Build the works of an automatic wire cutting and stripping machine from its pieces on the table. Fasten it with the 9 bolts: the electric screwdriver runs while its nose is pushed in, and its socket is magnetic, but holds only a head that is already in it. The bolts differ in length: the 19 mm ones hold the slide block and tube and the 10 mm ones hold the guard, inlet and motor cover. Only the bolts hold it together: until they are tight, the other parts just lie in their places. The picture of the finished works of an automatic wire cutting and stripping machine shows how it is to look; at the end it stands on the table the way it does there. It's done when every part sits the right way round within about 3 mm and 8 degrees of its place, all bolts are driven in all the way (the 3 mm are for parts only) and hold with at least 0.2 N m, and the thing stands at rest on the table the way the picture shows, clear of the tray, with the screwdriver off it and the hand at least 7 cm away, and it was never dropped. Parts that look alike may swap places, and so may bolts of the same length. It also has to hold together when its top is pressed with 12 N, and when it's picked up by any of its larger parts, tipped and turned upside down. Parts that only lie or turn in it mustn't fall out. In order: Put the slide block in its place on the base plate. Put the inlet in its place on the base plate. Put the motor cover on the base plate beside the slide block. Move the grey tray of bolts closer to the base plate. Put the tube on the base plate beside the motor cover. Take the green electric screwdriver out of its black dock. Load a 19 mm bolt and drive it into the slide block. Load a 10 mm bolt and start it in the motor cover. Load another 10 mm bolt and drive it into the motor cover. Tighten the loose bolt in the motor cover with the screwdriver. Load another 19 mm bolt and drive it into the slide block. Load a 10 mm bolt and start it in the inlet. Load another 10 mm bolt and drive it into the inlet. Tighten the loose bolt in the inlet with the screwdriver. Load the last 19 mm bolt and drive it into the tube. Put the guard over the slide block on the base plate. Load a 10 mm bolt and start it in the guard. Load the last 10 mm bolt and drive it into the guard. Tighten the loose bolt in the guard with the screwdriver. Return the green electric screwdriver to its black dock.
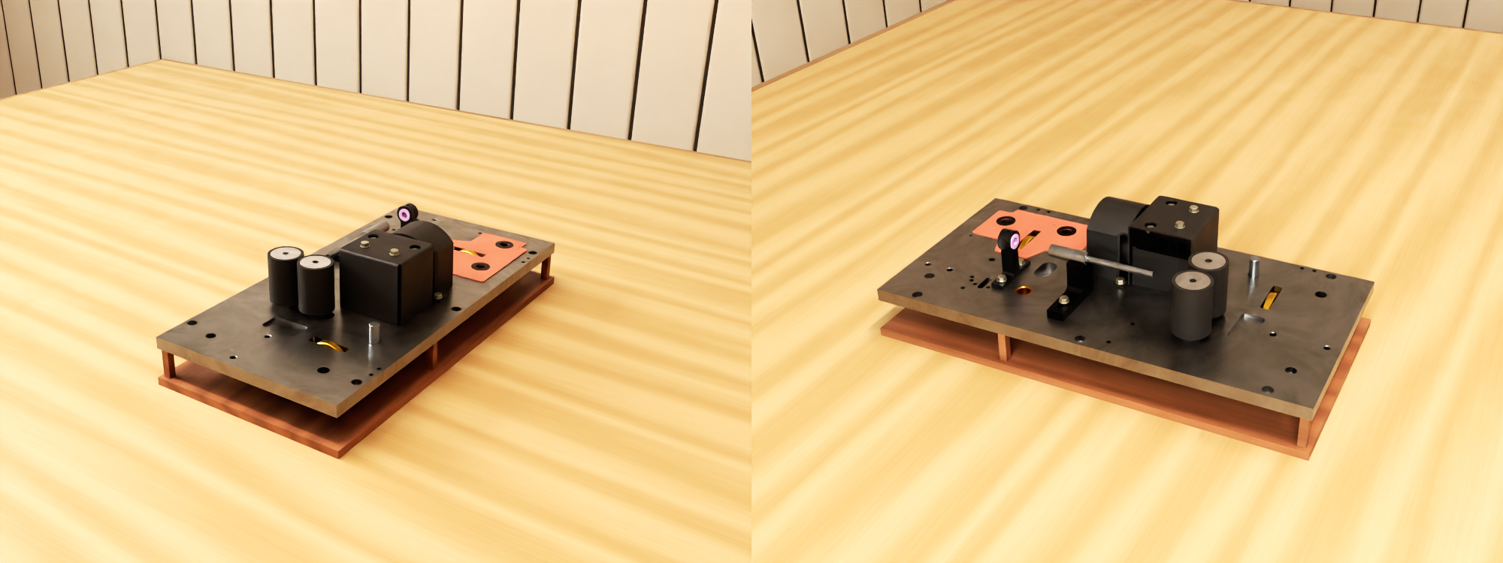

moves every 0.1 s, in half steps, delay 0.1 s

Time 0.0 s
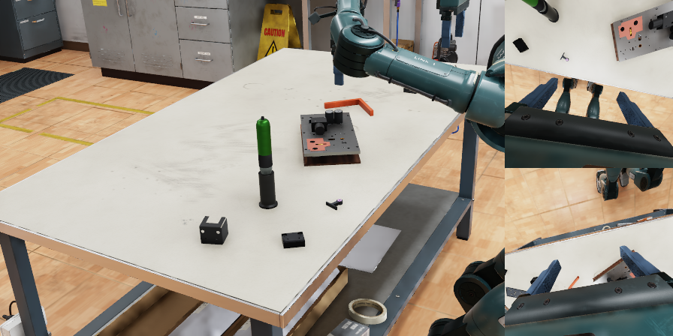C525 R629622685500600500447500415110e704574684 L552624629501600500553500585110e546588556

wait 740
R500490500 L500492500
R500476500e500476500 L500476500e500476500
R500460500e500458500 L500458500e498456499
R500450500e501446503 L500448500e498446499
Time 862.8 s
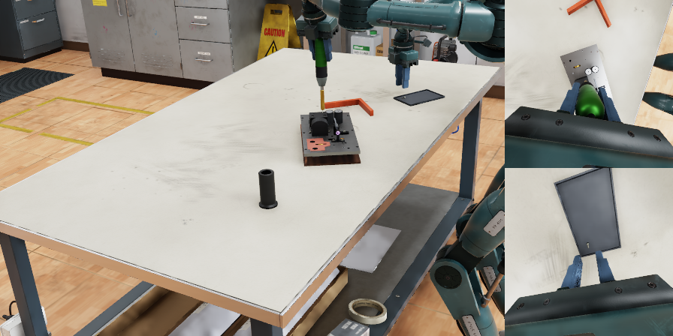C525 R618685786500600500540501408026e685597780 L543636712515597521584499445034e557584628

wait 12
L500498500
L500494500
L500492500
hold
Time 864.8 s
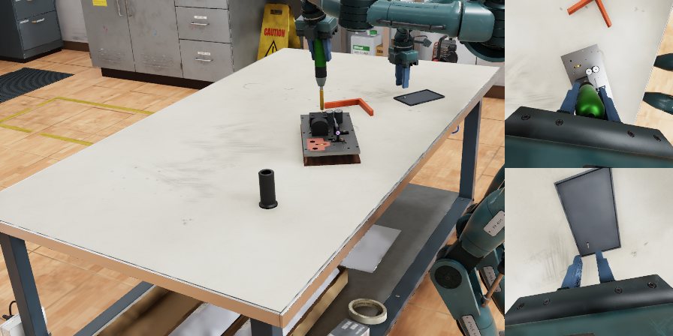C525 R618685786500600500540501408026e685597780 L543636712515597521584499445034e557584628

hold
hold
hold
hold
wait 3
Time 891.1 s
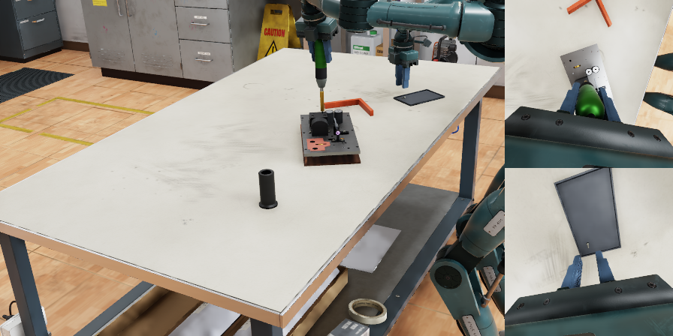C525 R618686786500600500540501408026e685597780 L543637712515597521584499445034e557585628

hold
hold
L500498500
hold
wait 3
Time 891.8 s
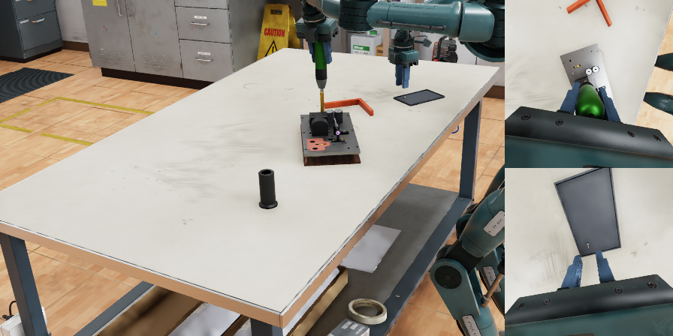C525 R618685786500600500540501408026e685597780 L543637712515597521584499445034e557585628

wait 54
R500506500500500500494
R498520499 L500502500
R497534498500498500492 L502504501
R495540497 L500506500
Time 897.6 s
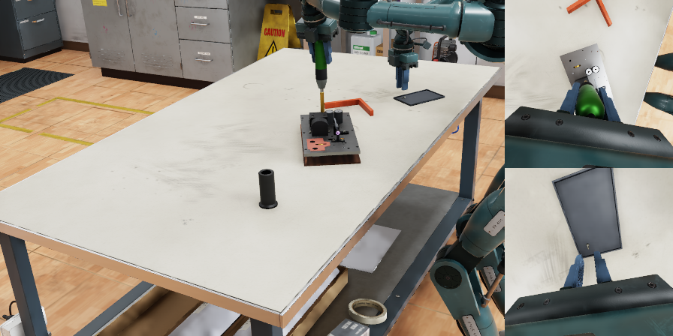C525 R617691786500600500541500409014e683599780 L543637712515597521584499445034e557585628

R497536498500498500500
R497526501 L500506500
R501518503 L500506500
R501514503
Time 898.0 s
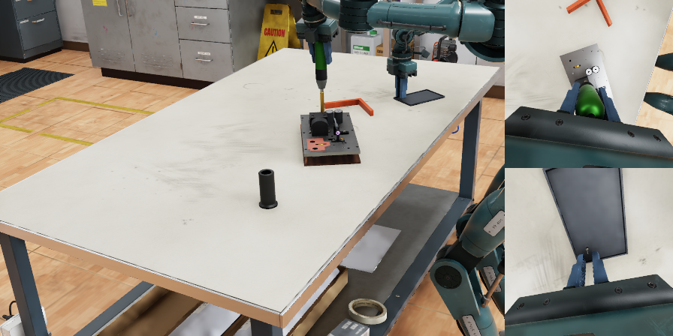C525 R617696786500600500541500409014e681602779 L543638712515597521584499445034e557585628

R500510500500500500503
R500504500
R500502500500500500496 L500506500
R500502500500500500483
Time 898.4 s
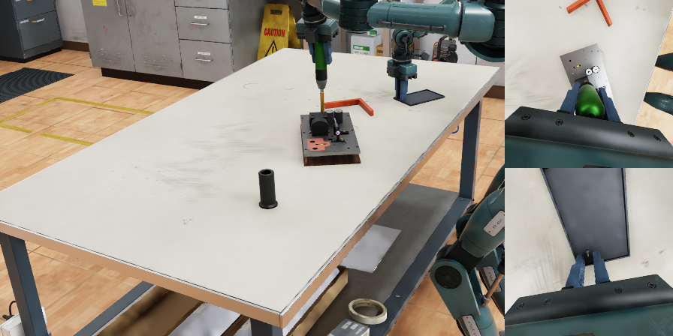C525 R617697786500600500541500409016e681603779 L543638712515597521584499445034e557585628

R499500502 L499506502
hold
hold
hold
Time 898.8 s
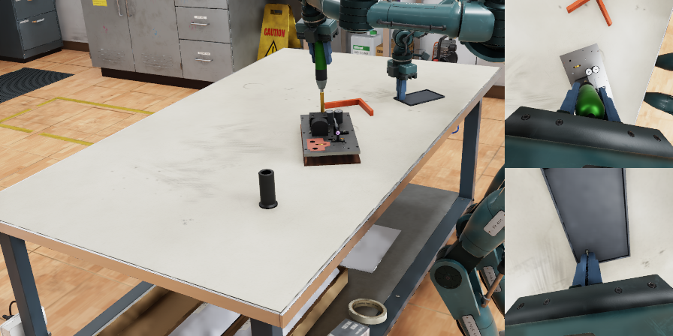C525 R617697786500600500541500409001e681603779 L543638712515597521584499445034e557585628

R500500500 L500506500
L502508501
hold
R500502500 L500506500
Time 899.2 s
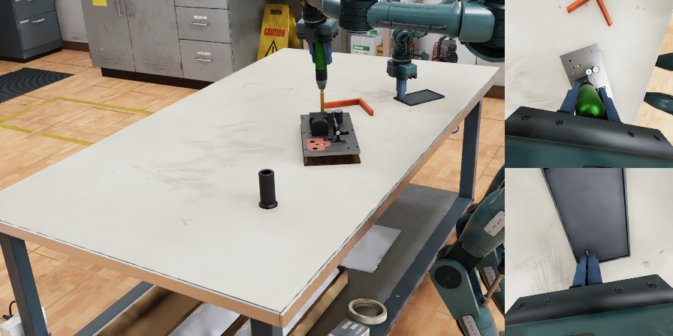C525 R617697786500600500541500409001e681603779 L543638712515597521584499445034e557585628

L500502500
L499498502
L499500502500500500500
hold
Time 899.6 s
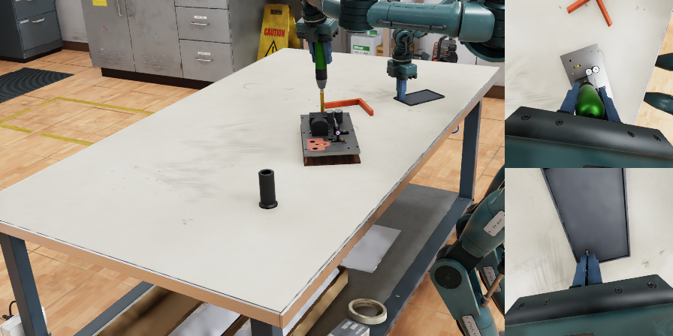C525 R617697786500600500541500409001e681603779 L543637712515597521584499445034e557585629

hold
hold
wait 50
R500494500 L500500500
R502476501 L500496500
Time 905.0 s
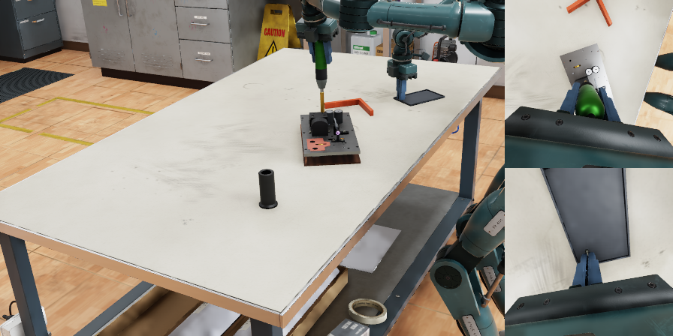C525 R617697786500600500541500409001e681603779 L543637712515597521584499445034e557585628

R499458497499494502500 L500492500
R497454489495482504500 L500490500
R493460480489464507500 L500486500
R488470468485446514500 L502484501
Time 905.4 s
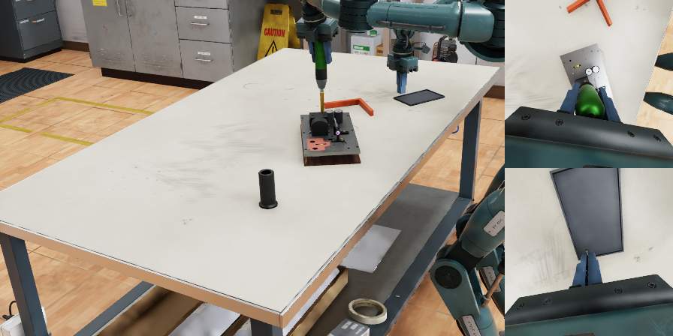C525 R616688784497600496554498416001e685599780 L543636712515597521584499445034e557584628

R484476459484434521500 L502488501
R485480454484430523500 L502490501
R481482452485428526500 L500486500
R479484451488430530500e507502500 L500484500
